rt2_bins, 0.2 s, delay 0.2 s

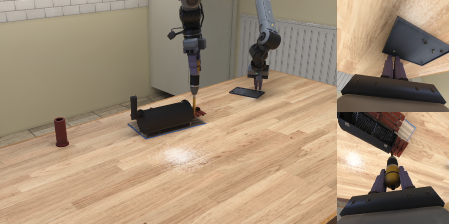R 391 -190 232, 10 6 -99, -50 86 0, 35. L 305 316 34, -22 39 -90, -86 -52 -1, 8. Base. Camera 1435 -1183 647, -71 59 -38, 64 77 -1

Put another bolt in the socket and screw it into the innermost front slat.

0 127 127 128 128 128 128 255 128 128 124 128 128 128 231 128 128 128
